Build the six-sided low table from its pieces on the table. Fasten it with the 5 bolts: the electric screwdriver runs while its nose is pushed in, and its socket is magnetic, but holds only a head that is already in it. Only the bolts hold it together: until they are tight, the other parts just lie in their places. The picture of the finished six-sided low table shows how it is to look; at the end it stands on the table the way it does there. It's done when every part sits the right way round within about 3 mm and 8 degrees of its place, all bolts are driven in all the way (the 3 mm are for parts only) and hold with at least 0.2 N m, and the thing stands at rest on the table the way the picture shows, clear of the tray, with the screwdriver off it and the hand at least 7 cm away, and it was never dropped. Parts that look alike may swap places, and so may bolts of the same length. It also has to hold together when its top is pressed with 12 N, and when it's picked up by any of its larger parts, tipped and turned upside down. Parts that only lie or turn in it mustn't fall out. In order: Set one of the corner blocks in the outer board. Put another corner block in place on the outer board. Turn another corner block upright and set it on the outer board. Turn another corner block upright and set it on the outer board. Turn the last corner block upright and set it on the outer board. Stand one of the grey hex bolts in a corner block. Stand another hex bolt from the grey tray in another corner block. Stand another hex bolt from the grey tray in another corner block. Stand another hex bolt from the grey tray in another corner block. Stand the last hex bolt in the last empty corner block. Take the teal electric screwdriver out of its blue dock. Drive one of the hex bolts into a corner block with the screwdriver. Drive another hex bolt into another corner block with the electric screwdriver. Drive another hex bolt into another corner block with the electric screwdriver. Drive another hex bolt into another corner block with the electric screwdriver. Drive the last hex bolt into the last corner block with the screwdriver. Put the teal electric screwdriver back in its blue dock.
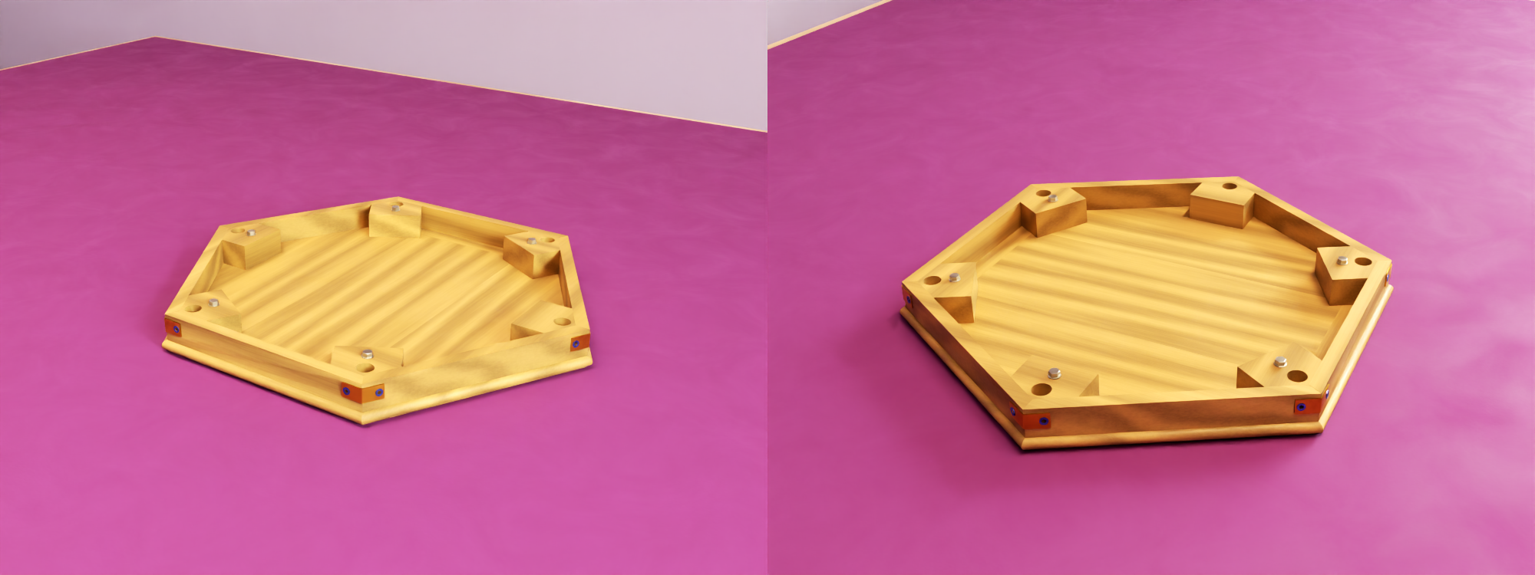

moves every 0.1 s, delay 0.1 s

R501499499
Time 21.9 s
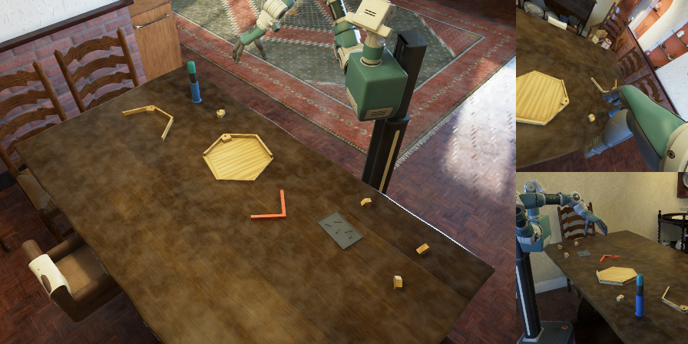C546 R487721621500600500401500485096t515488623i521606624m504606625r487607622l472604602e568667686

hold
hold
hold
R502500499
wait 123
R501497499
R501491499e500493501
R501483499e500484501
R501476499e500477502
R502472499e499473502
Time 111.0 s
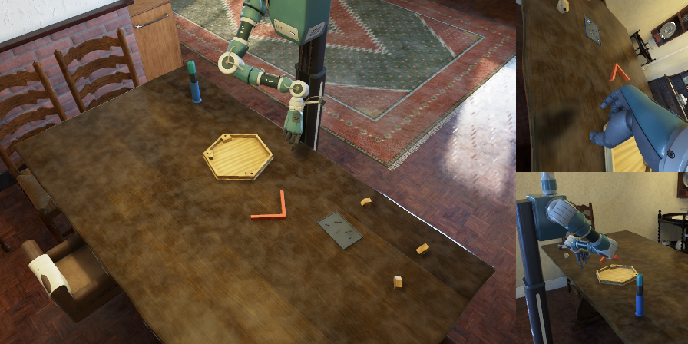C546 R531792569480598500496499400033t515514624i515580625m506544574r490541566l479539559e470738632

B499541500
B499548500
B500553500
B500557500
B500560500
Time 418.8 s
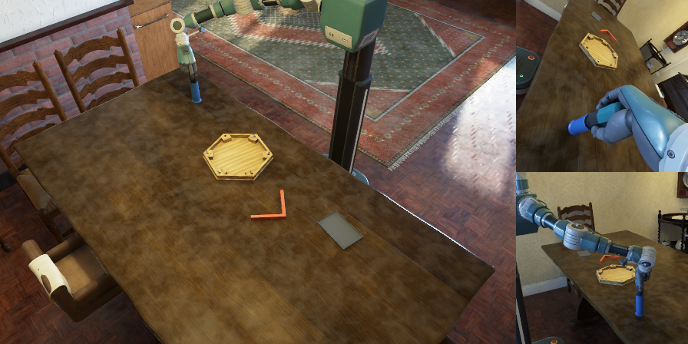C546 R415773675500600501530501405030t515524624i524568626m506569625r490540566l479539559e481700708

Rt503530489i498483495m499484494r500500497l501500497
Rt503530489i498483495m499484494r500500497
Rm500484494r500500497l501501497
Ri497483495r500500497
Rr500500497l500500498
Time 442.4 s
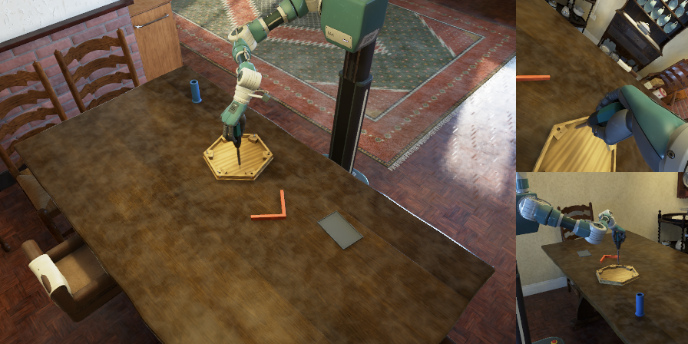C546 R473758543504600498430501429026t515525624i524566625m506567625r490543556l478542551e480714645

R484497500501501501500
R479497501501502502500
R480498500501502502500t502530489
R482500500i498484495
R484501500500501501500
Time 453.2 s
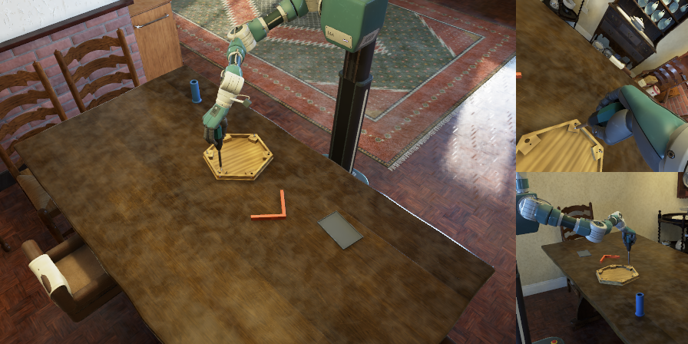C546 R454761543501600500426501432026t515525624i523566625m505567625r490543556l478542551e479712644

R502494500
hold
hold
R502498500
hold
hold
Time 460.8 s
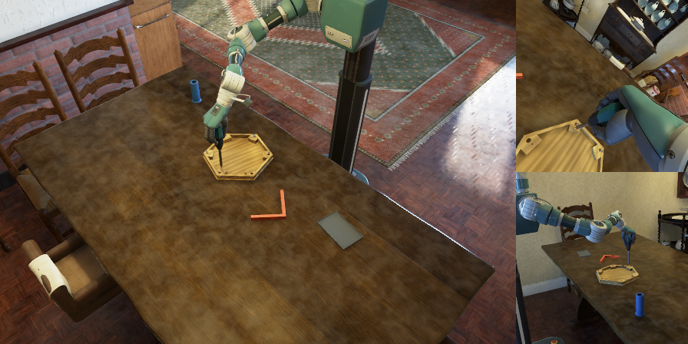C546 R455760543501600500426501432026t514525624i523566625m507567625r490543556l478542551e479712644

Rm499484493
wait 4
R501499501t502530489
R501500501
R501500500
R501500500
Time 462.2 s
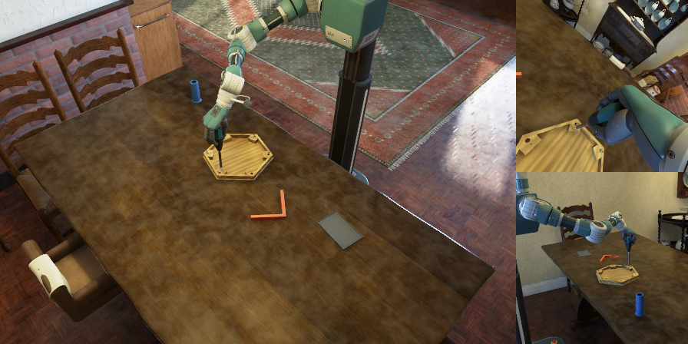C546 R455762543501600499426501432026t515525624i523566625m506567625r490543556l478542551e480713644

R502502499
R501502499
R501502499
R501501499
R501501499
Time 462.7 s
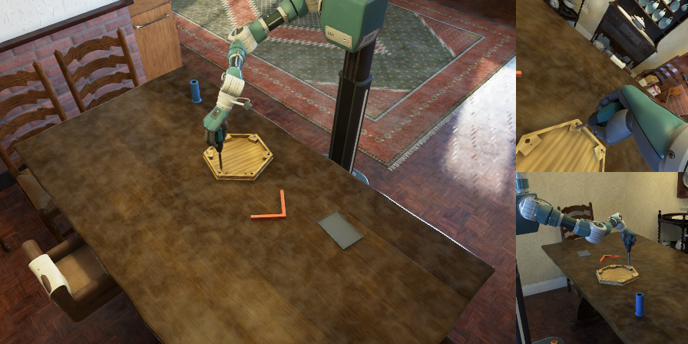C546 R455764543501600500426501432026t515525624i523566625m506567625r490543556l478542551e480713643

R501500499
hold
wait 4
R501499500
R501502500
R502506500
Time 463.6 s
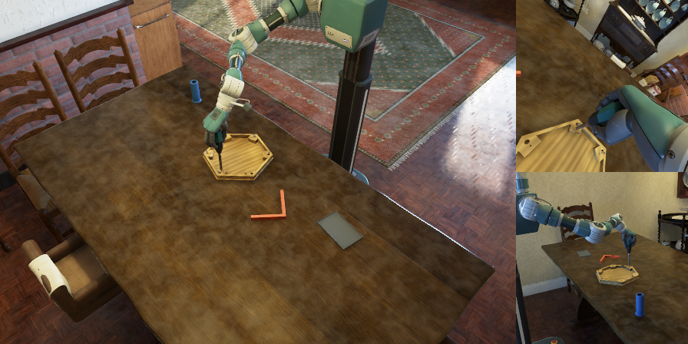C546 R454764542501600500426501432026t515525624i523566625m506567625r490543556l478542551e480714643

R502507500
R502508501
hold
R502506501501500500500
hold
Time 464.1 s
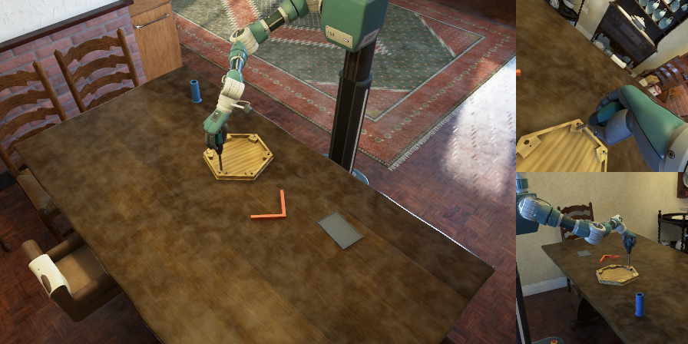C546 R454766542501600499426500432026t515525624i523566625m506567625r490543556l478542551e481715643

hold
R502505501
R502506501
hold
hold
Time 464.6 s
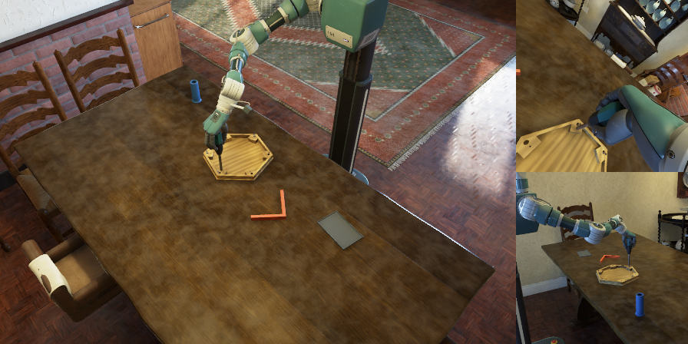C546 R454767542501600500427500432026t515525624i523566625m506567625r490543556l478542551e481715642

hold
hold
R502506502
hold
hold
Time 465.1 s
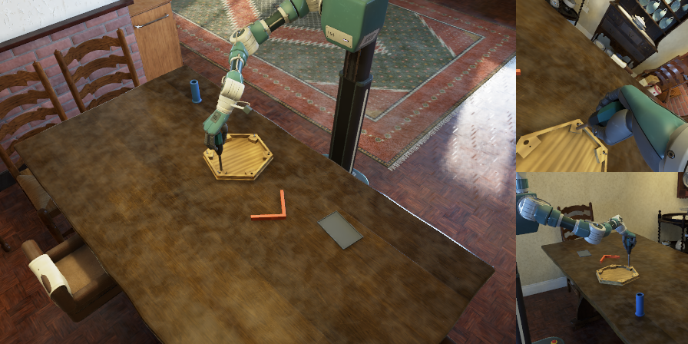C546 R454767542501600500427500432026t515525624i523566625m506567625r490543556l478542551e481715642

R502506501
hold
hold
hold
R503506502
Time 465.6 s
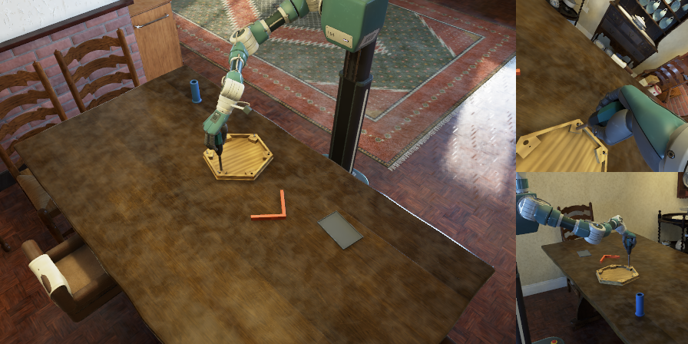C546 R454767542501600500427500432026t515525624i523566625m506567625r490543556l478542551e481715642

hold
R502506501
R502506501
hold
R502506502
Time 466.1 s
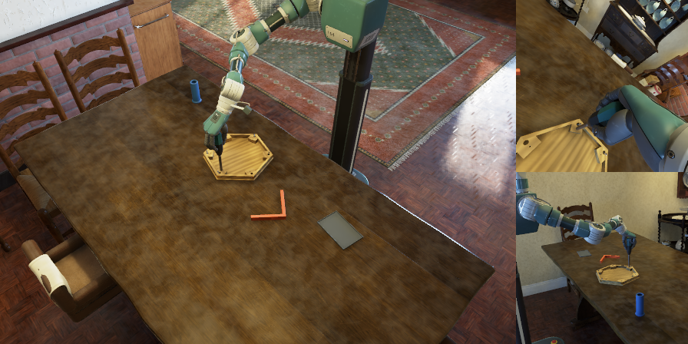C546 R454767542501600500427500432026t515525624i523566625m506567625r490543556l478542551e481715642

Rt503530489
hold
hold
R502507501
hold
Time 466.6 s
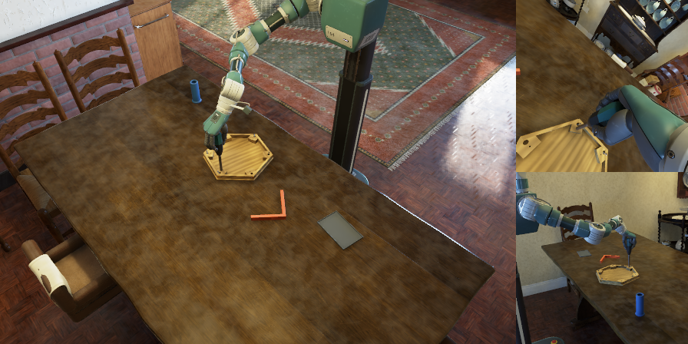C546 R454767542501600500427500432026t515525624i523566625m506567625r490543556l478542551e481715642

R503506502
R503506502
hold
hold
hold
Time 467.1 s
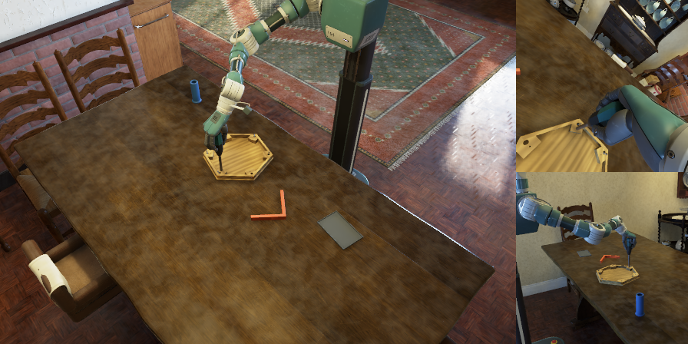C546 R454768542501600500427500432026t515525624i523566625m506567625r490543556l478542551e482715642

R502507501
hold
hold
hold
hold
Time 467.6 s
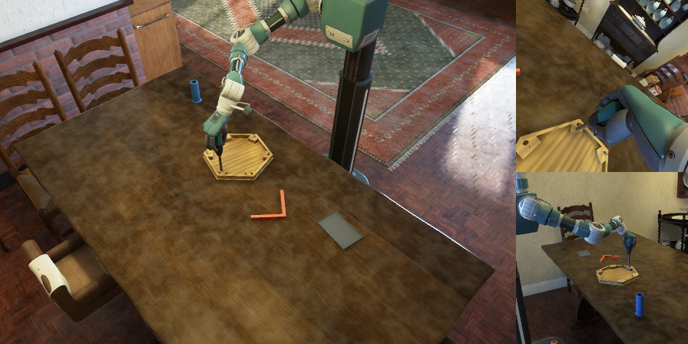C546 R454768542501600500427500432026t515525624i523566625m506567625r490543556l478542551e482715642

hold
hold
R503506502
hold
R502506502
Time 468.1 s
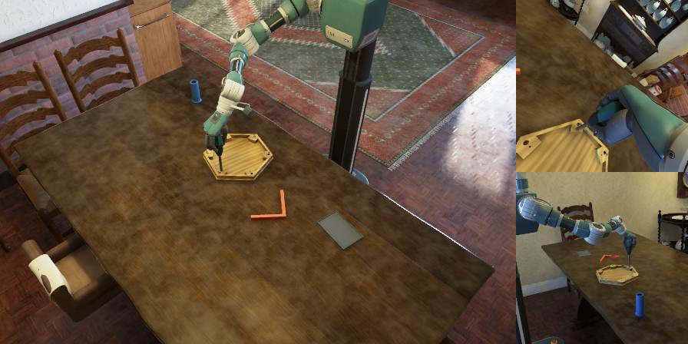C546 R454768542501600500427500432026t515525624i523566625m506567625r490543556l478542551e482715642

hold
R502507502
hold
hold
hold
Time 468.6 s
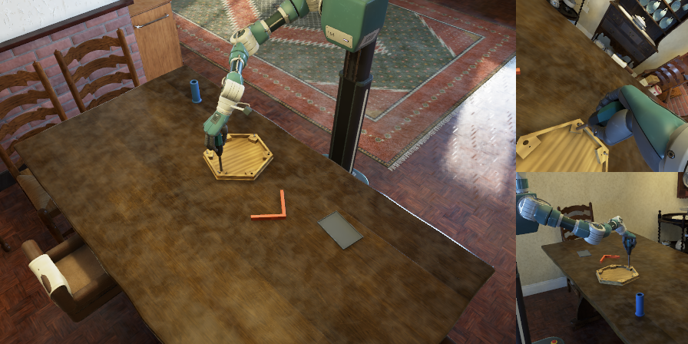C546 R454768542501600499427500432026t512525624i524565625m507568625r490543556l478542551e482715642

Rt508530490
Rt511531490i498488496m498483493
Ri498487496m499484494
Rt504531489
R503507501i498486495
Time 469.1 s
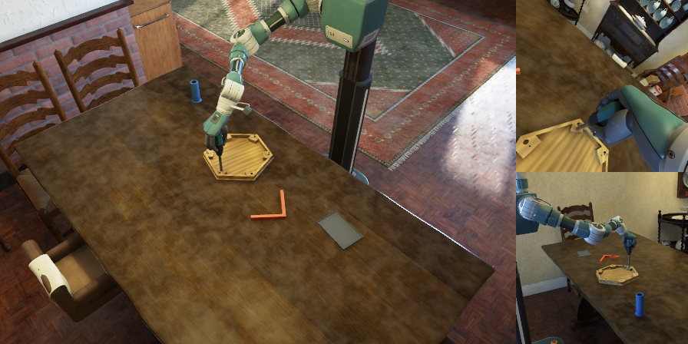C546 R454768542501600499427500432026t517525624i524565625m506566624r490543556l478542551e482715642

hold
hold
R502506502t501530489
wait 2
Rt501530490
hold
Rt500530490
hold
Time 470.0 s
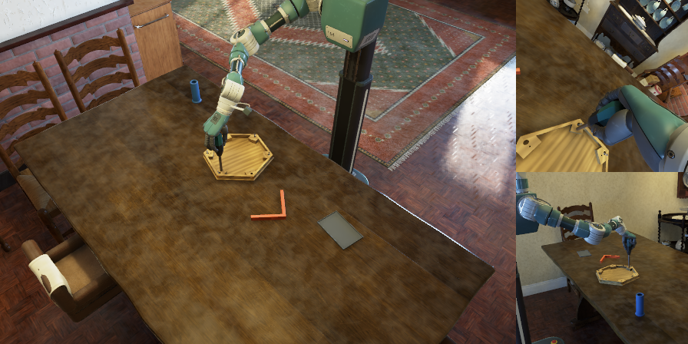C546 R454768542501600500427500432026t517525624i524565625m506566624r490543556l478542551e482715642

Re575584477
hold
R499512510
hold
R498508512
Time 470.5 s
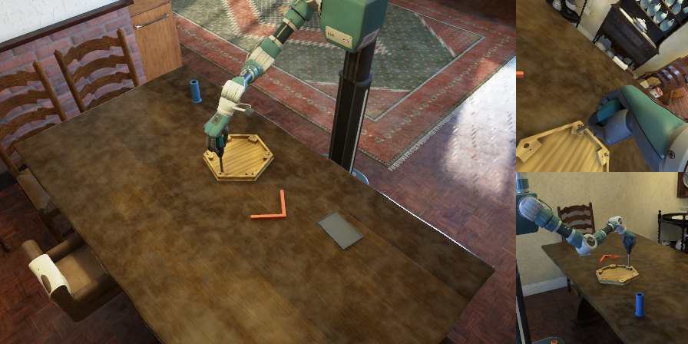C546 R455768542502600499427501432026t513525624i524564624m507567625r490543556l478542551e500736636

R500502503t505530489i497487496
R501501505500501503500t509531490i497489497
R508502510496501507500t506531489i497488496e500510521
R516504514492501510500i498486496
R519505517490500511500t502529489
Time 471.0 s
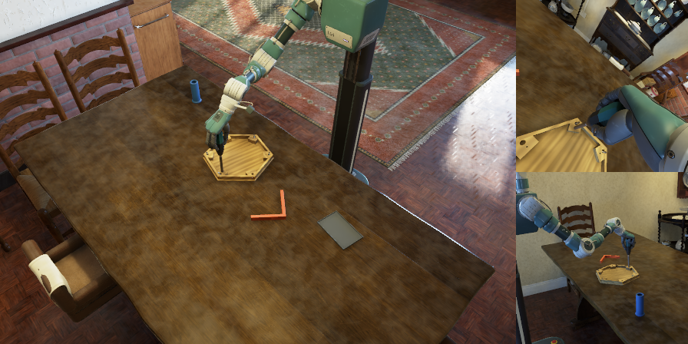C546 R457768545493599492427490433026t516526624i524566625m506567625r490543556l478542551e501740643

R520507517490500511500i497485495
R519508517490500512500t502529490
R518509515491500511500
R515509512493500508500i498484495
R510506508495500505500t501529490
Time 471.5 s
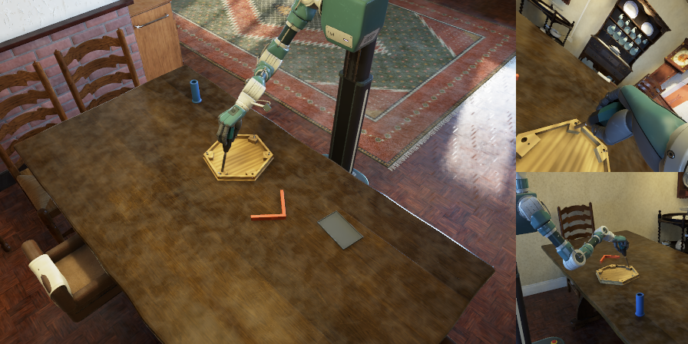C546 R464770552474593475431464437026t517526624i523566625m506567625r490543556l478542551e509750660

R506503504
R504500502500500501500
R503498501i498485495
R503496502
R504493502
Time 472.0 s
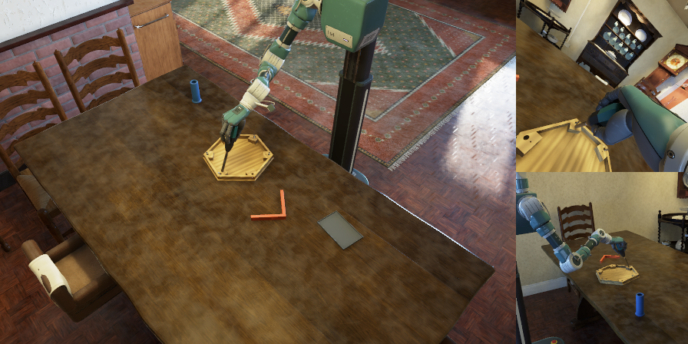C546 R466770553472592473432461438026t516525624i524565625m506567625r490543556l478542551e511752662

R504493502
Rt501530489i497486496
hold
R501498500
hold
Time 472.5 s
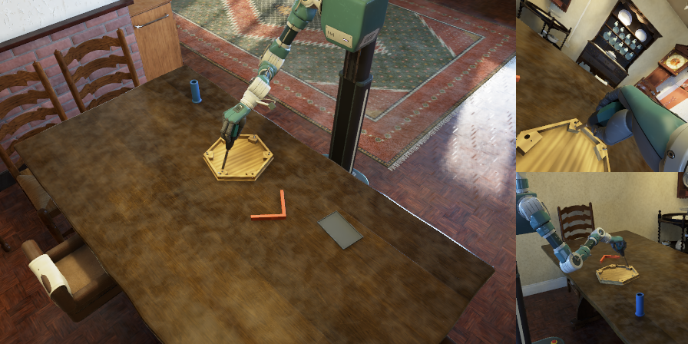C546 R466768553472592473432461437026t516525624i523565625m506567625r490543556l478542551e511751662

hold
R502498500
Rt501530489
hold
hold
hold
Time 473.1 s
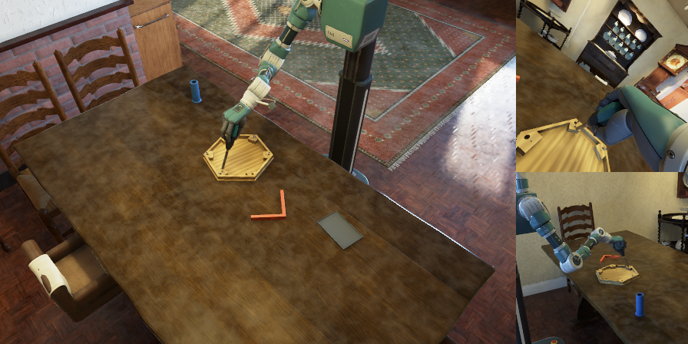C546 R466768553472592473432461437026t516525624i523565625m506567625r490543556l478542551e511751662

hold
hold
Rt501530489
hold
hold
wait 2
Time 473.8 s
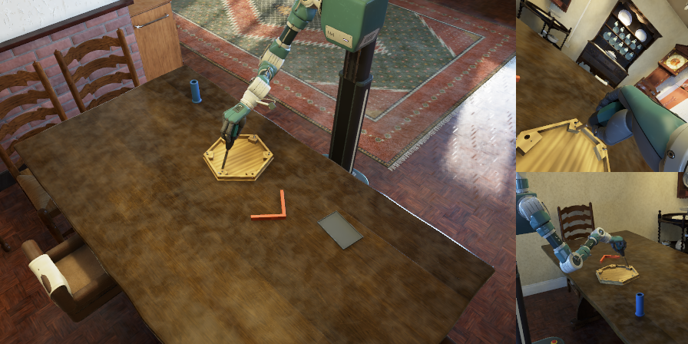C546 R466768553472592473432461437026t515525624i523565625m506567625r490543556l478542551e511751662

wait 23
R501498500501500500500
R500496499503499499500
R498493497506497498500
R496491496509494498500e479486491
R496490495511493498500
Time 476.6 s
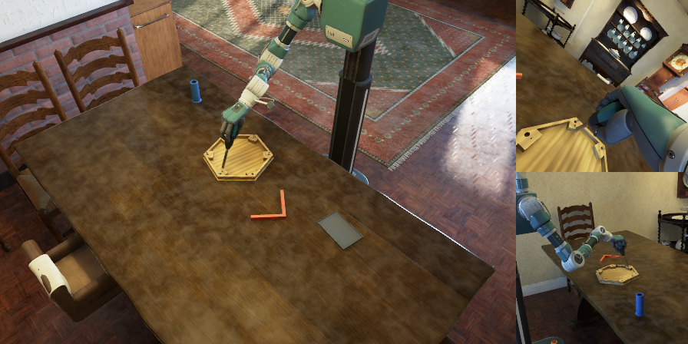C546 R465767552476595480434468432026t515525624i523565625m506567625r490543556l478542551e506748660

R496490494512493497500
R498490493513492497500
R499490493513492498500
R500492493512493498500
R501494494510494499500
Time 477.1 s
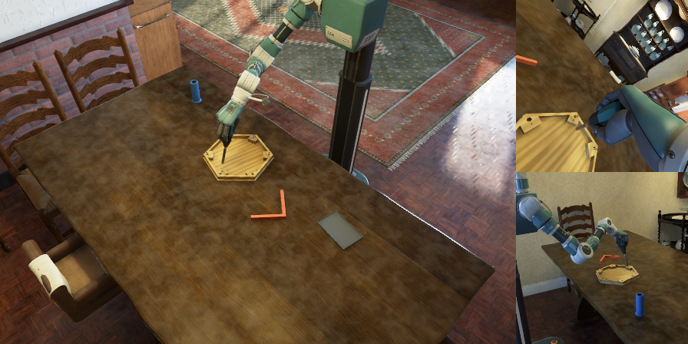C546 R463763550482598499443489418026t515525624i523565625m506567625r490543556l478542551e497740650

R501495496508496500500
R501497498504498500500
hold
hold
hold
hold
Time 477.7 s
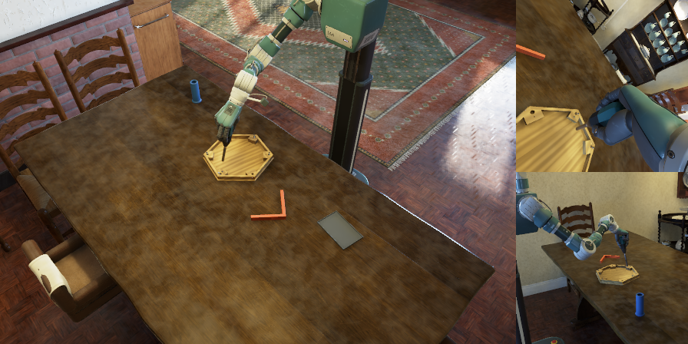C546 R463762549482598505447495416026t515525624i523565625m506567625r490543556l478542551e496737647

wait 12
R501498496
R499499488
R497500481
R496500480
R497500482
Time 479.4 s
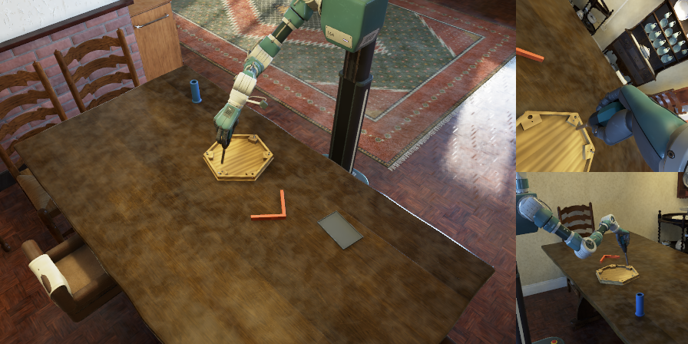C546 R462763543482598505447495416026t515525624i523565625m506567625r490543556l478542551e497735640

R498499485
R500499488
R500499490
R500499494
hold
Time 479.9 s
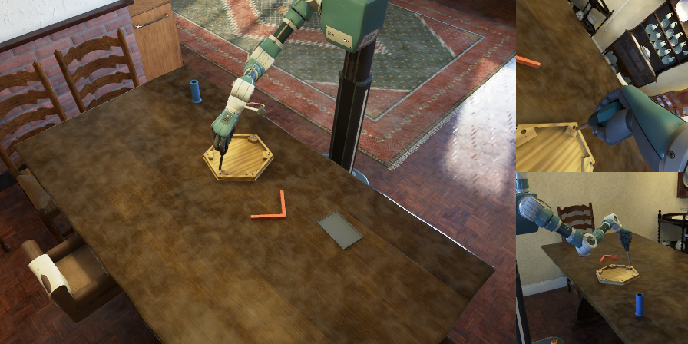C546 R460764536482598505447495416026t515525624i523565625m506567625r490543556l478542551e498733635

R502498499
hold
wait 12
R501500501
R501502501
R501503500
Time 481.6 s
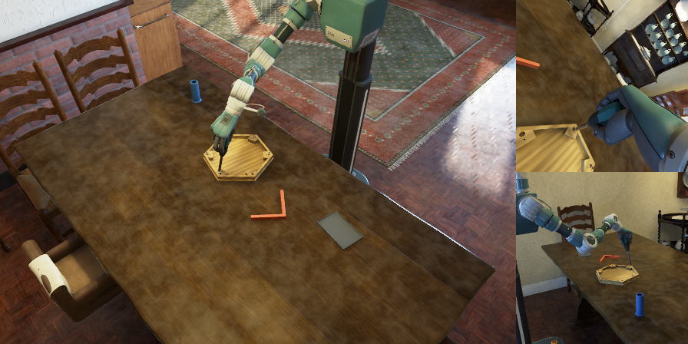C546 R460764536482598505447495416026t515525624i523565625m506567625r490543556l478542551e498733635

hold
R501500500
R500500500
R500501500
hold
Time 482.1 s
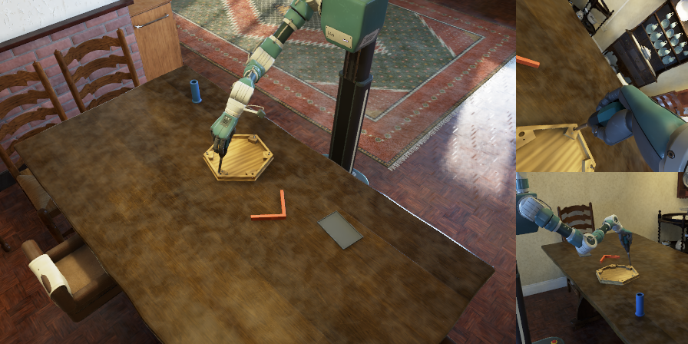C546 R459766536482598505447495416026t515525624i523565625m506567625r490543556l478542551e498733635

R501500500t502530489
R501500500
R501500500
R502498500
hold
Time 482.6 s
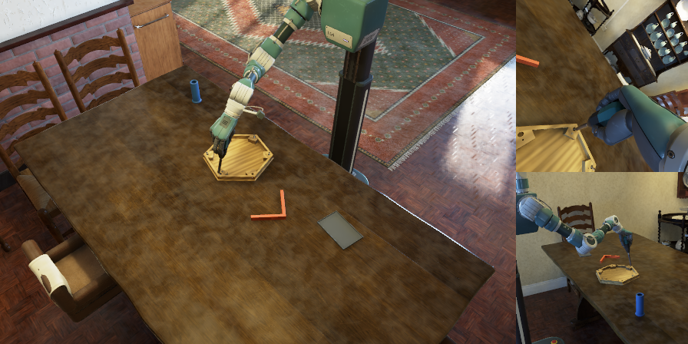C546 R459766536482598505447495416026t515525624i523565625m506567625r490543556l478542551e498733634

R501498500
hold
hold
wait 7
Ri499486495
hold
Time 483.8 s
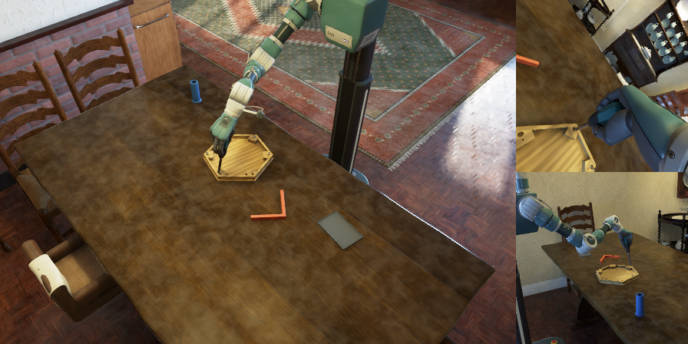C546 R459766536482598505447495416026t515525624i524565625m506567625r490543556l478542551e498733635

hold
R498498501500500498500m499484493
R489497503498500492500i497487496
R479497505496500486500
R475498507496500483500
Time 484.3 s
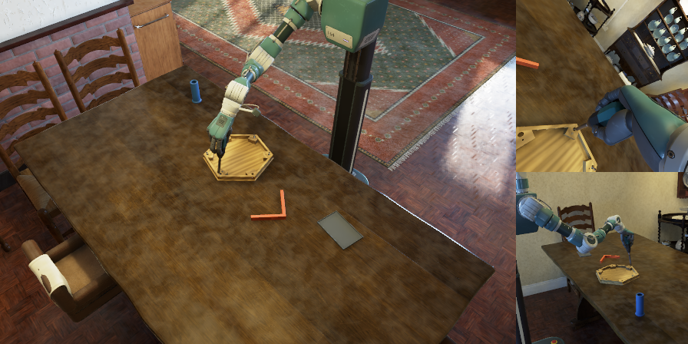C546 R455766537493600503446498416026t515525624i524565625m506567625r490543556l478542551e496731635

R478499507496503484500
R488499504498509490500
R497499501500514497500
R502499500501517500500
R502499500501518500500
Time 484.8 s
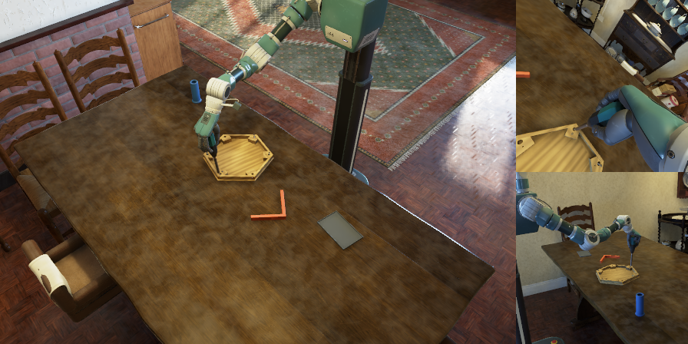C546 R449766538509600498432505427026t515525624i524565625m506567625r490543556l478542551e495729633

R501499500501518500500
R500499500502518500500
R500499500502518500500t503529490
R501499500502518500500
R500499501502518501500
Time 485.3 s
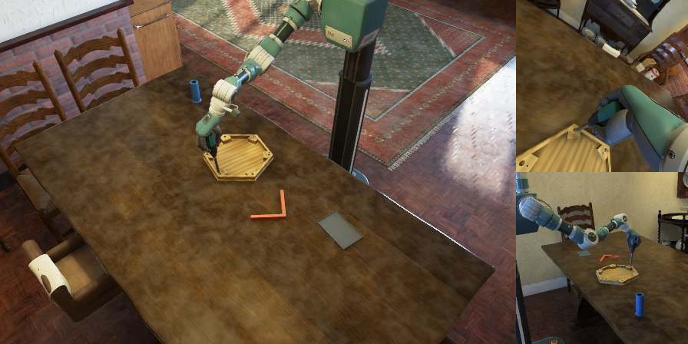C546 R448766539509600498412507453026t515525624i524565625m506567625r490543556l478542551e498728628

R500499500502518500500
R500499500501518500500
R501499500501517500500i498486495
R501499501502517500500t502529490
R501499500502518500500
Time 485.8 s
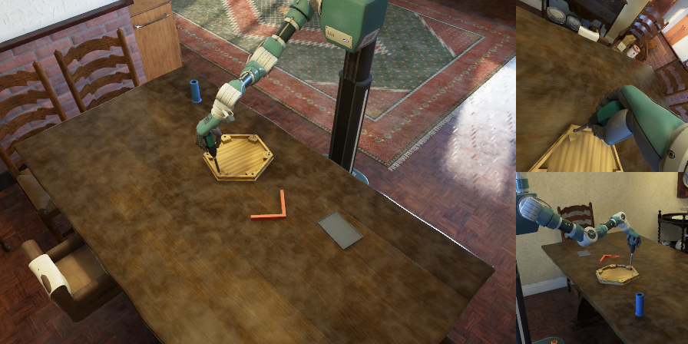C546 R448766539509600498402508480026t516525624i524565625m506567625r490543556l478542551e500726623

R500499500502518500500
R501499500502518500500
R501499501502518500500e502479482
R501499501502517500500
R500499500502517500500e502471479
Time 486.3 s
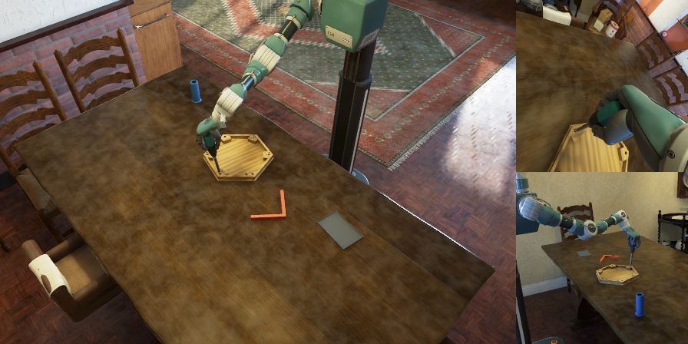C546 R447766539509600498402509517026t515525624i524565625m506567625r490543556l478542551e503717612

R500499500502514500500
R499499502501504500500e496486495
R499499502499493498500
R497499503497486497500
R498499502496484497500
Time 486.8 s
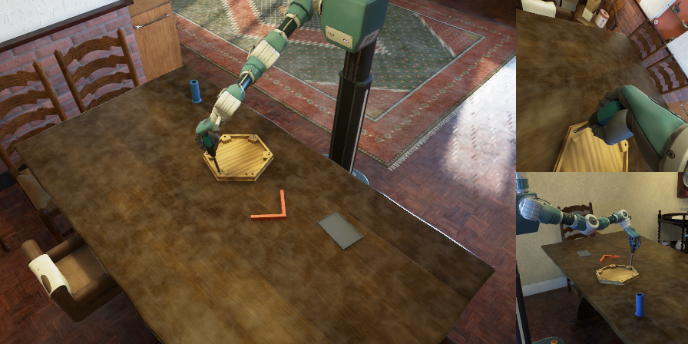C546 R446766539511599499403511521026t516525624i524565625m506567625r490543556l478542551e501712610

R498499502496483498500
R498499502496483498500
R496500502496483497500
R493501502495485494500
R487504504495489490500
